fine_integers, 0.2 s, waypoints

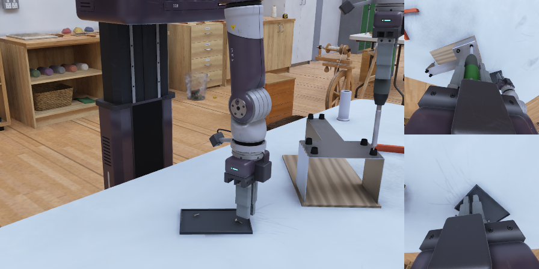R 449 -177 799, 1 0 -100, 14 -99 0, 9. L 579 108 1067, 3 1 -100, 24 -97 0, 32. Base. Camera 942 -804 1231, -67 67 -32, 71 71 1
44940,-17673,79921,-31333,-2153,-84,942,57913,10798,106729,-31162,-3786,-530,3219,0,0,0

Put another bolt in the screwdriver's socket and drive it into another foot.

44962,-17689,79900,-31332,-2153,-83,971,57903,10754,106729,-31160,-3785,-524,2219,-1,-13,0
